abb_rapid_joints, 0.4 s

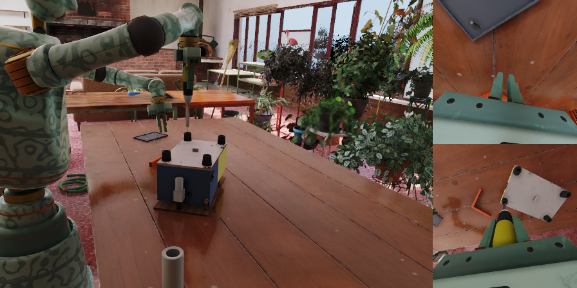R joints 123 32 -92 86 -118 126 10, 539 -169 327, 0 0 -100, 0 -100 0, 33. L joints 84 51 -85 86 -102 77 90, 557 237 69, 4 -41 -91, 99 -12 10, 11. Torso joints 253. Base. Camera 182 -1217 459, 39 87 -29, 92 -40 4
T_ROB_R: MoveAbsJ [122.8,32.1,-91.6,85.6,-117.8,126.3,10.4], vmax, fine, tool0;
T_ROB_R: g_MoveTo 32.7;
T_ROB_L: MoveAbsJ [84.5,51.0,-85.5,86.4,-101.9,76.9,90.1], vmax, fine, tool0;
T_ROB_L: g_MoveTo 10.7;
Set_torso [253.5];
Set_base [0.0,0.0,0.0];

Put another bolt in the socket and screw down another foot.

T_ROB_R: MoveAbsJ [122.9,32.0,-91.6,85.6,-117.8,126.4,10.3], vmax, fine, tool0;
T_ROB_R: g_MoveTo 22.3;
T_ROB_L: MoveAbsJ [87.3,51.3,-88.3,84.1,-109.3,83.2,113.2], vmax, fine, tool0;
